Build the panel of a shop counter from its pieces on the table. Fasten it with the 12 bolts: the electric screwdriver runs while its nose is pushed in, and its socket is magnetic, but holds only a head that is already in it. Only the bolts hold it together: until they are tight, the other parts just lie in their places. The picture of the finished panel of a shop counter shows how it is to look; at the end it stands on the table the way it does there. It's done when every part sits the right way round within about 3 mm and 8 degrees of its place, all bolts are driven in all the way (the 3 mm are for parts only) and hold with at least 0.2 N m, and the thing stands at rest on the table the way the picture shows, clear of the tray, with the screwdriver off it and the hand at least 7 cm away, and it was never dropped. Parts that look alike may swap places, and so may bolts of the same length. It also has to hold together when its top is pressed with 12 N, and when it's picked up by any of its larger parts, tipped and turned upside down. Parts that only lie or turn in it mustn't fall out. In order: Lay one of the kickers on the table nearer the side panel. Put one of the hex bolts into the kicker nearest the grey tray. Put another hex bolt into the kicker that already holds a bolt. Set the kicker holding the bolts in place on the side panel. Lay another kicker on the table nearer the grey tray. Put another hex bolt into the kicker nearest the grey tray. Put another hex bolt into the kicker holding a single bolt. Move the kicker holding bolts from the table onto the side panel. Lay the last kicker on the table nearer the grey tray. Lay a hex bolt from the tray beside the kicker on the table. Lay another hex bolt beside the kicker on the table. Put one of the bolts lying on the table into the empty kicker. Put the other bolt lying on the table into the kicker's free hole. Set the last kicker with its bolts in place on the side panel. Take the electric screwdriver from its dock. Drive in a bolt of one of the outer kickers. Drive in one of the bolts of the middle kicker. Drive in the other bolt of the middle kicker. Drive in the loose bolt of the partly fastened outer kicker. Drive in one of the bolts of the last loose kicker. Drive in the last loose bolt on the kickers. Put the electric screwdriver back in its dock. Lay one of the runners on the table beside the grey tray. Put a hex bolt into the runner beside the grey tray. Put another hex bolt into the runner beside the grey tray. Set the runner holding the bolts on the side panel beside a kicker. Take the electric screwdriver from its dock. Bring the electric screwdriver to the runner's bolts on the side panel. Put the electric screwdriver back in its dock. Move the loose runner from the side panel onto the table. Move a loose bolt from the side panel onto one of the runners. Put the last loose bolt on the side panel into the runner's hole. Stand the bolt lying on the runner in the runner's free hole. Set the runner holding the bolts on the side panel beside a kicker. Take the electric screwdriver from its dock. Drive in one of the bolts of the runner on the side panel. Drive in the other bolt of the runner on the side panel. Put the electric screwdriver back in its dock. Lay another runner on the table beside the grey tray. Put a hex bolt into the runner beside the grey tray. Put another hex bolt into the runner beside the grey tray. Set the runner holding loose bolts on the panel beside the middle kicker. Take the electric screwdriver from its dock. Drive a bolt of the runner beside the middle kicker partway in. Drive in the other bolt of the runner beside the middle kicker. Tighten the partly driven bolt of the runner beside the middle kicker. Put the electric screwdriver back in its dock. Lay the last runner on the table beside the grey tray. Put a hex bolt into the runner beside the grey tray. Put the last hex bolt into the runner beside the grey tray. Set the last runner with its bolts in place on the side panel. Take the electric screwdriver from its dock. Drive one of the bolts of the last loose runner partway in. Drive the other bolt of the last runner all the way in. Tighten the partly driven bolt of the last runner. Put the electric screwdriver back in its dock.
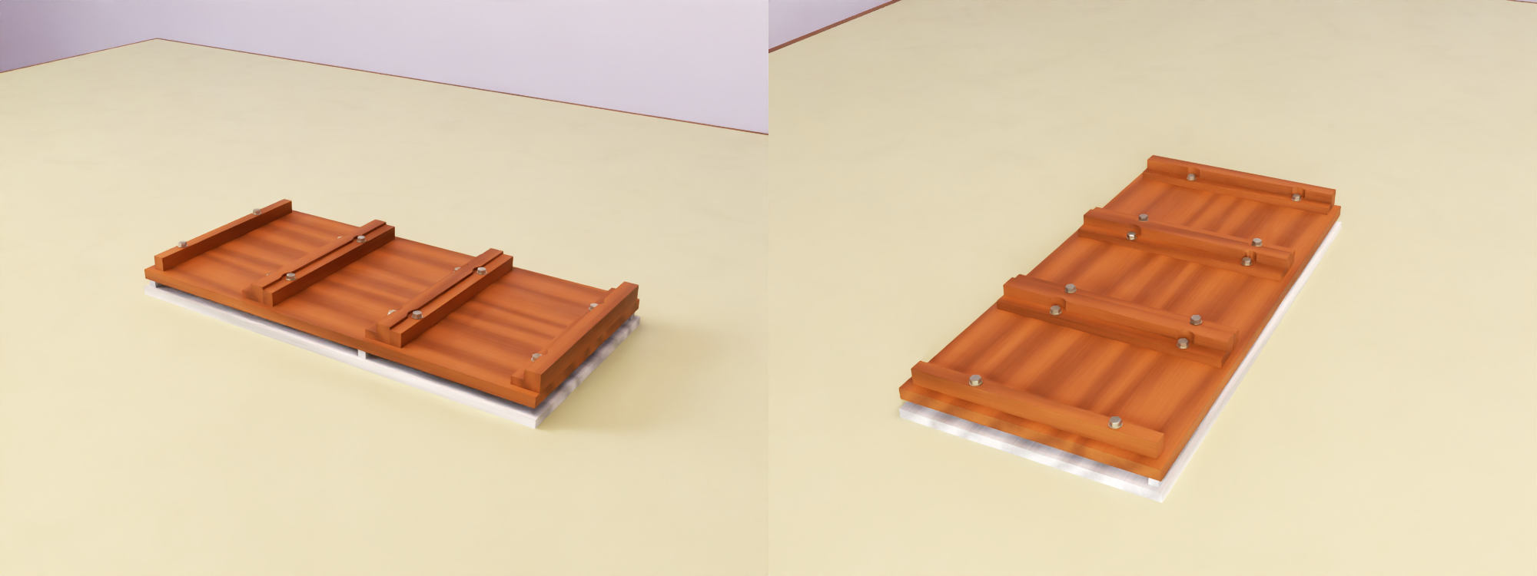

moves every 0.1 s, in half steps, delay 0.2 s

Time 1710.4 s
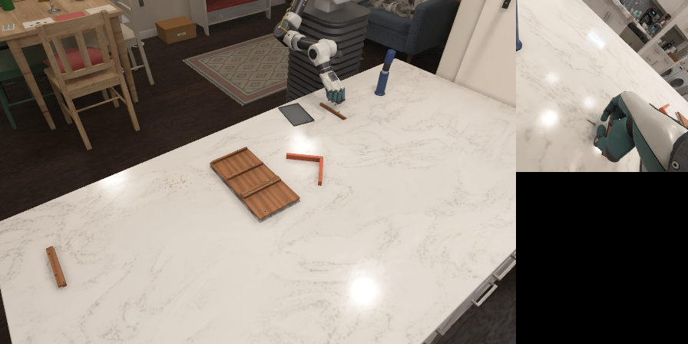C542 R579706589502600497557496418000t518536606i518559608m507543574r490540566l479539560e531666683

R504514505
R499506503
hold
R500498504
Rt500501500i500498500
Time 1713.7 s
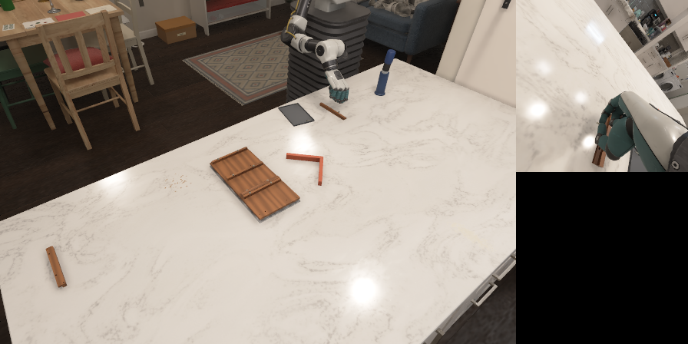C542 R579702582483598488557500418000t517539606i520552608m507544571r490540563l479540557e544669679

R495484465488500530500
R496488478490498522500r500500501
R496490486494498516500t499500500l500500501
hold
hold
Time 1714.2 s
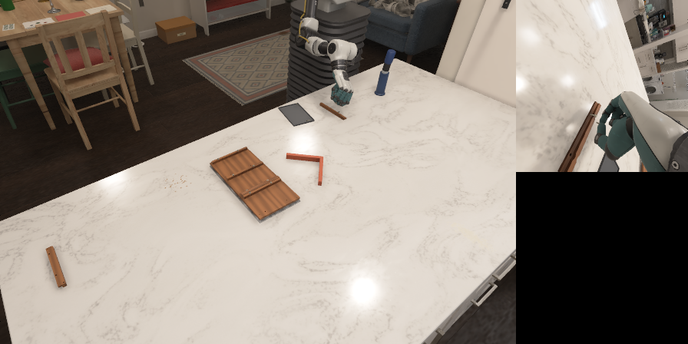C542 R576698572459588478558507418000t518539606i519552608m507544572r490540564l479539557e557669675

hold
hold
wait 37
R500496504496500502500
R497498508495500504500
R496504515492500511500
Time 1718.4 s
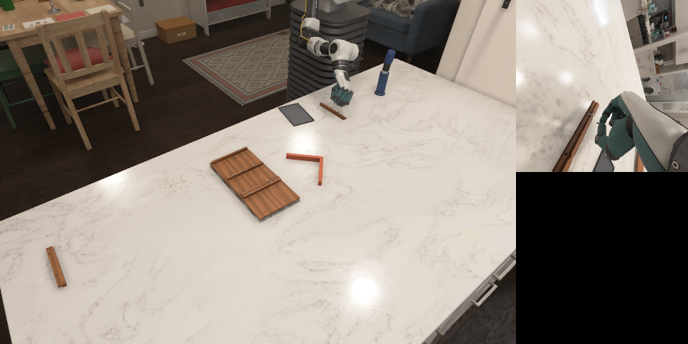C542 R576698572458588478557507418000t517539606i519552608m507544572r490540564l478539558e557669675

R492508521487498519500
R489514529481498526500
R485516534479498530500
R483516539478498532500
R482514537476498533500
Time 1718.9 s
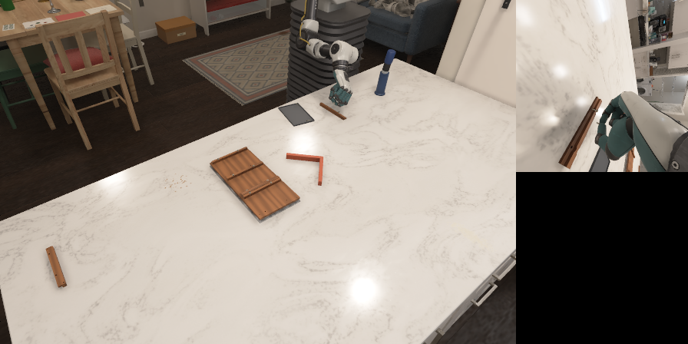C542 R574700576446578468557506418000t517539606i519552608m507544572r490540564l478539558e556676684

R486514535478498532500
R487512533480498529500
R489508525484498523500
R491506518490498516500
R496502511493498510500
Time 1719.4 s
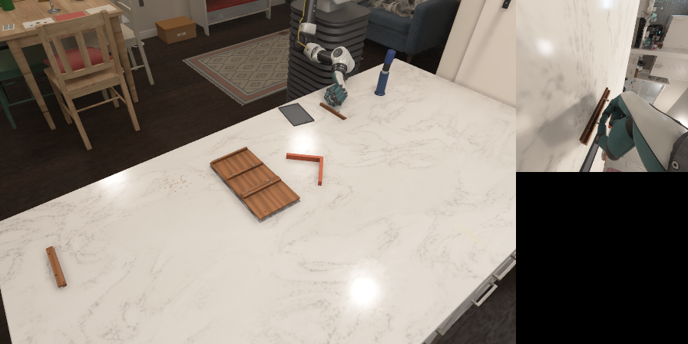C542 R569703583430555455557506418000t517539606i519552608m507544572r490540564l478539558e555682696

hold
hold
hold
hold
R499496503
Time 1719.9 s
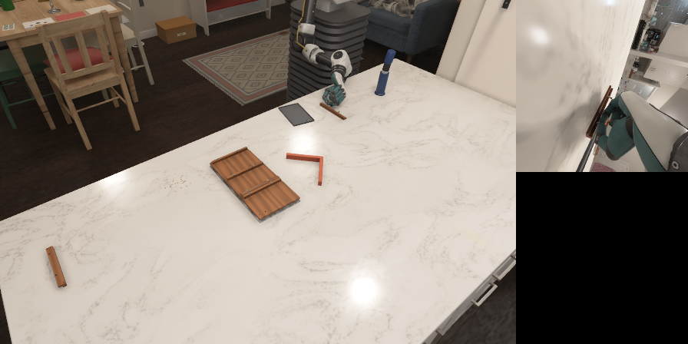C542 R568704585427549452558506419000t517539606i519552608m507544572r490540564l478539558e554683698

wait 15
R499498503
R498500505
R498502505
R502500504
R502500504
R501498502
R497498499
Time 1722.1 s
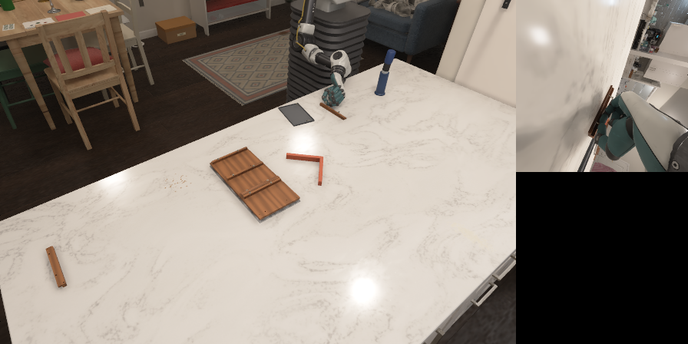C542 R568705585427549452558506419000t517539606i519552608m507544572r490540564l478539558e554683698

R496498495
R496498497499500498500
hold
R500498504
R503498505
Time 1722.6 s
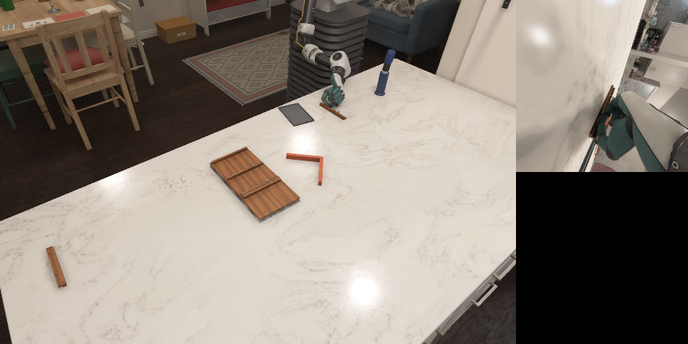C542 R567705584428549452558506419000t517539606i519552608m507544572r490540564l478539558e553683698

hold
hold
hold
hold
hold
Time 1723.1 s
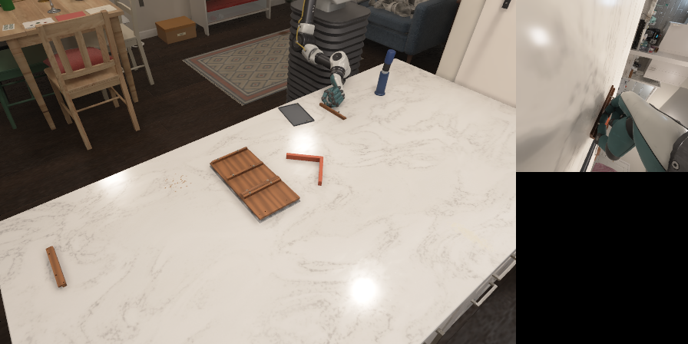C542 R568706585428549452558505419000t517539606i519552608m507544572r490540564l478539558e553683698

hold
hold
hold
hold
hold
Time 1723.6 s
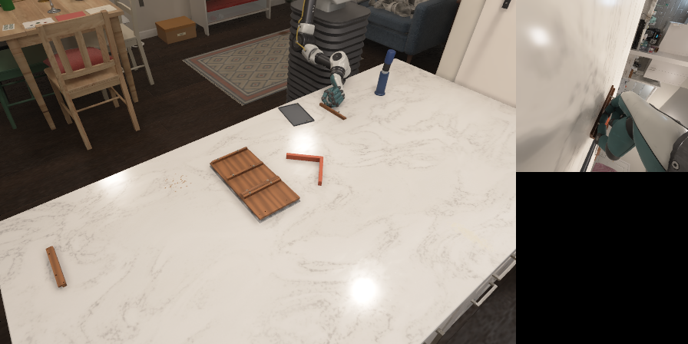C542 R568706585428549452558505419000t517539606i519552608m507544572r490540564l478539558e553683698

hold
hold
hold
hold
hold
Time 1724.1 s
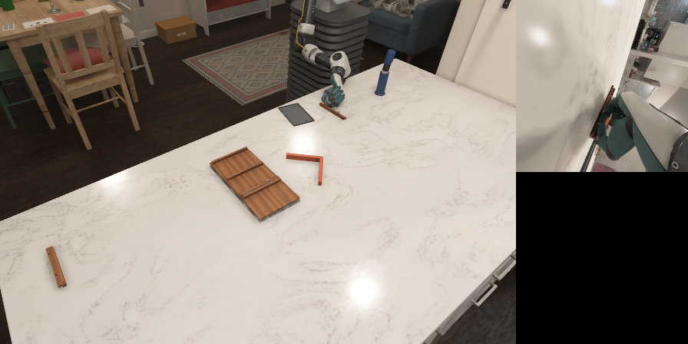C542 R568706585428549452558505419000t517539606i519552608m507544572r490540564l478539558e553683698

Rt500499500i500501500m499500501
Rt500497500i499505500m499500502r500500501l501500501
Rt500496500i499506500r500500502l500500501
Ri499505500m500500502l500500501
hold
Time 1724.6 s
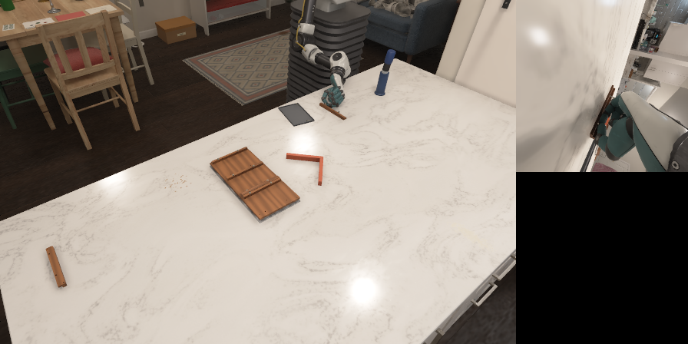C542 R568706585428549452558505419000t517537606i519555608m506544573r490540565l479539559e553683698

hold
R504494503
R504490505
R507482506
R508474507t500493501i499507500
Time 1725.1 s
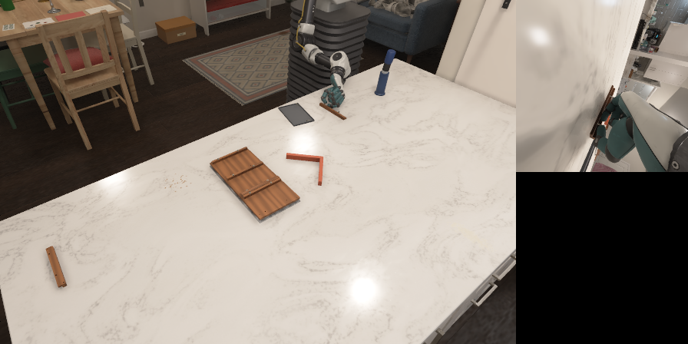C542 R568705585428549452558505419001t517535606i518559608m506544575r490540566l478539559e554683698

R509468509501504497500t500492502i499508500
R509466509499510494500t500493501
R506470508497516488500t500497500
R504478505494522483500
R502488504494528478500t500500499
